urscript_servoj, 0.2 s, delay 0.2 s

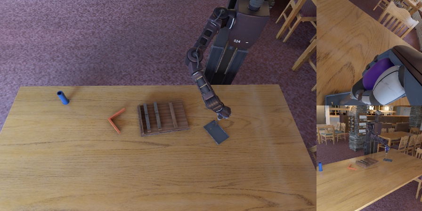R joints 76 26 -96 64 122 -62 -69, 517 -43 155, -12 -1 -99, -11 99 0, 22, tips 13 21 104, 19 54 104, 5 57 104, -8 36 47, -18 35 43. Torso joints 732. Base. Camera 1162 -314 1180, -52 -9 -85, -21 98 2
servoj([1.3199, 0.4529, -1.6752, 1.1177, 2.1355, -1.0908, -1.2107])
rq_move(185)
set_thumb([0.013, 0.021, 0.104])
set_index([0.019, 0.054, 0.104])
set_middle([0.005, 0.057, 0.104])
set_ring([-0.008, 0.036, 0.047])
set_little([-0.018, 0.035, 0.043])
set_torso([0.732])
set_base([0.000, 0.000, 0.0000])

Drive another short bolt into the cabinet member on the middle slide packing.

servoj([1.3245, 0.4673, -1.6890, 1.1761, 2.0972, -0.9642, -1.0295])
rq_move(231)
set_thumb([0.013, 0.037, 0.100])
set_index([0.019, 0.050, 0.103])
set_middle([0.005, 0.049, 0.101])
set_ring([-0.008, 0.035, 0.047])
set_base([0.000, 0.000, -0.0001])
